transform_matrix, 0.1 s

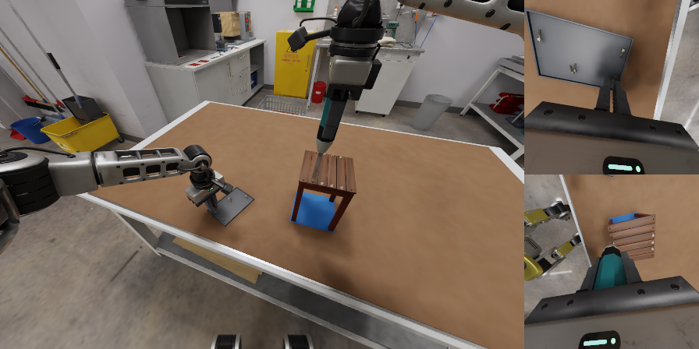R 435 -132 358, 0 0 -100, 96 -27 0, 34. L 479 171 31, -1 0 -100, -77 64 0, 7. Base. Head 0 44. Camera 122 0 530, 72 0 -70, 0 -100 0
right matrix: 0.274 0.962 0.001 0.435 0.962 -0.274 -0.002 -0.132 -0.002 0.001 -1.000 0.358; gripper: 0.034
left matrix: -0.637 -0.771 -0.007 0.479 -0.771 0.637 -0.002 0.171 0.007 0.004 -1.000 0.031; gripper: 0.007
base: 0.000 0.000 0.000
head: -0.001 0.770

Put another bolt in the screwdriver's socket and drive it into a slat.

right matrix: 0.274 0.962 0.005 0.434 0.962 -0.274 -0.002 -0.132 -0.001 0.006 -1.000 0.358; gripper: 0.001
left matrix: -0.637 -0.771 -0.007 0.479 -0.771 0.637 -0.002 0.171 0.006 0.004 -1.000 0.031; gripper: 0.008
